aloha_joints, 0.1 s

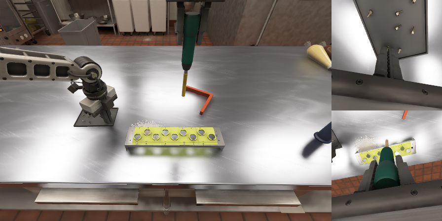R joints 115 14 -89 68 -70 105 -123, 484 -55 310, 1 0 -100, 0 -100 0, 34. L joints 101 37 -124 87 -79 64 108, 493 221 15, 0 0 -100, 89 -45 0, 2. Torso joints 318. Base. Head 0 45. Camera 122 0 433, 71 0 -71, 0 -100 0
[1.760, 0.654, -2.157, 1.521, -1.376, 1.116, 1.881, 0.02, 2.004, 0.249, -1.548, 1.189, -1.224, 1.836, -2.149, 0.31, 0.318, 0.000, 0.000, 0.000, 0.002, 0.784]

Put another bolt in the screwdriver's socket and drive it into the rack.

[1.760, 0.654, -2.157, 1.520, -1.376, 1.116, 1.881, 0.04, 2.006, 0.250, -1.547, 1.190, -1.224, 1.836, -2.149, 0.22, 0.318, 0.000, 0.000, 0.000, 0.001, 0.783]
